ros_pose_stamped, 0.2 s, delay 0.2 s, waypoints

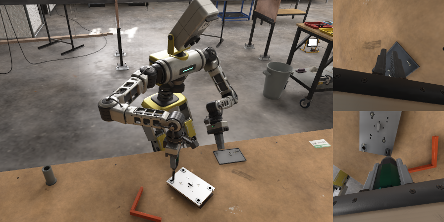R 422 -367 168, 2 1 -100, 53 -85 0, 35. L 433 -56 76, 64 -34 -69, -74 -5 -67, 11. Base. Camera 944 -883 925, -62 55 -57, 65 76 2
right_pose: {position: {x: 0.4220, y: -0.3671, z: 0.1675}, orientation: {x: -0.961, y: -0.275, z: -0.010, w: 0.002}}
right_gripper: {position: 0.0346}
left_pose: {position: {x: 0.4334, y: -0.0557, z: 0.0762}, orientation: {x: -0.620, y: 0.678, z: -0.373, w: 0.132}}
left_gripper: {position: 0.0115}
base: {forward: 0.0000, left: 0.0000, turn_left: 0.000}

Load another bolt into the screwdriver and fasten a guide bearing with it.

right_pose: {position: {x: 0.4218, y: -0.3668, z: 0.1694}, orientation: {x: -0.962, y: -0.271, z: -0.002, w: 0.003}}
right_gripper: {position: 0.0249}
left_pose: {position: {x: 0.4421, y: -0.0303, z: 0.0712}, orientation: {x: -0.813, y: 0.486, z: -0.315, w: 0.060}}
